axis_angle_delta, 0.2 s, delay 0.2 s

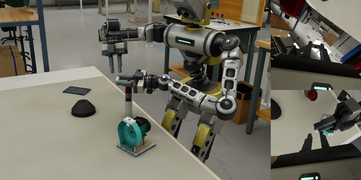R 444 -123 276, 20 34 -92, -52 83 19, 26. L 441 -102 232, 59 -81 -3, 73 55 -40, 27. Base. Camera 1278 920 724, -62 -68 -38, -74 67 1

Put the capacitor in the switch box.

right position: 0.4 1.0 -1.9
left position: 0.0 0.0 0.0; gripper: 2.1
base: 0.0 0.0 0.0
